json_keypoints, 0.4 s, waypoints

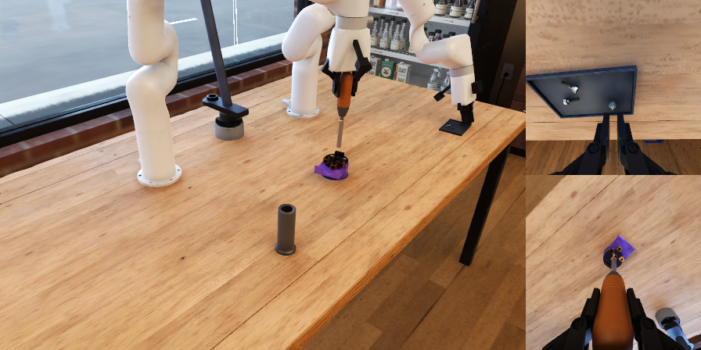R 425 29 269, 1 -1 -100, -58 -82 0, 34. L 567 625 42, 36 -1 -93, 3 100 0, 10. Camera 1011 -902 645, -59 62 -51, 73 69 0
{"right": {"points": [424.1, 29.3, 388.9, 441.0, 50.9, 268.9, 409.5, 6.4, 268.9]}, "left": {"points": [523.8, 626.5, 154.5, 567.1, 640.3, 42.4, 566.3, 610.3, 42.4]}}

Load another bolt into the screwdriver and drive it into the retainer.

{"right": {"points": [424.2, 29.4, 390.0, 431.2, 37.0, 270.0, 419.5, 20.4, 270.0]}, "left": {"points": [523.7, 626.3, 145.9, 567.1, 640.1, 33.9, 566.3, 610.1, 33.9]}}
